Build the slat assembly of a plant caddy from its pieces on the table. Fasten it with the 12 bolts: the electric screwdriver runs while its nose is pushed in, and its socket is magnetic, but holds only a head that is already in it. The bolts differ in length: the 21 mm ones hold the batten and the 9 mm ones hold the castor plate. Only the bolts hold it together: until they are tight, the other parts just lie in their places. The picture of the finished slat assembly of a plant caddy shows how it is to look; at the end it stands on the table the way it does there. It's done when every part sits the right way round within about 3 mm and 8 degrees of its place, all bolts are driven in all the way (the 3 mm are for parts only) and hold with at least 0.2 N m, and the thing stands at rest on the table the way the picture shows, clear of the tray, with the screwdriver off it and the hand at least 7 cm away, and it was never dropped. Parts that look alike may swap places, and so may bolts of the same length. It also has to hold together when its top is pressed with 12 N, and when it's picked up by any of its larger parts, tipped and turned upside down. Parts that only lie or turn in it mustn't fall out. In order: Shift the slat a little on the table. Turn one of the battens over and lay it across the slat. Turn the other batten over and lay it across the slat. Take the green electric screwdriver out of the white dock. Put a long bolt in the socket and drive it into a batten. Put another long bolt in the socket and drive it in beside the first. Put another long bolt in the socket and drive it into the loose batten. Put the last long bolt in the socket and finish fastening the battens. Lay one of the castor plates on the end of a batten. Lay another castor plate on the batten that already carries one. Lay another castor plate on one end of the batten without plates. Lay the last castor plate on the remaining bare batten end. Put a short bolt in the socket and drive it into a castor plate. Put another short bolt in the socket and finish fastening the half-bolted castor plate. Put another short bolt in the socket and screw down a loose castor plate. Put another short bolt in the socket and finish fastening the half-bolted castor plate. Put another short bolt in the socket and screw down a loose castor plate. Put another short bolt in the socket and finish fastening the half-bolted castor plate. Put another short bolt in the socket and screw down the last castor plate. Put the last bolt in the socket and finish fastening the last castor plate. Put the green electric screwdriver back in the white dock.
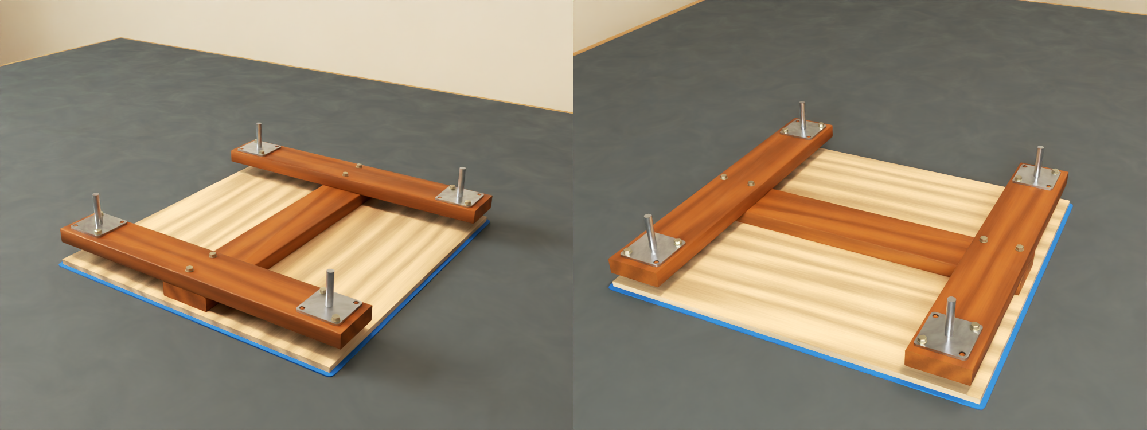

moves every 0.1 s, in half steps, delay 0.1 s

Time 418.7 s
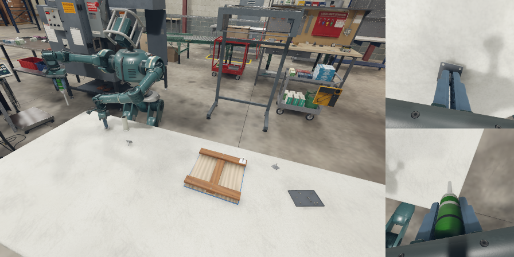C534 R277635561499600500402499482031e254600630 L348695541504600498467503594005e416624523

L529414488500488500500e532452479
L554426481500478500500
L572440474500472500500
L581448471500468500500
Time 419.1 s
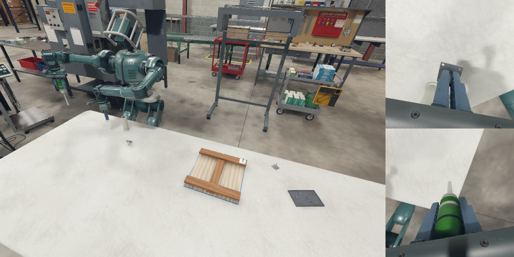C534 R277635561499600500402499482031e255601630 L358678537504600498454503589005e428615519

L585452471500466500500
L585452471500466500500e591468498
L587460471500466500500
L589468469498466500500
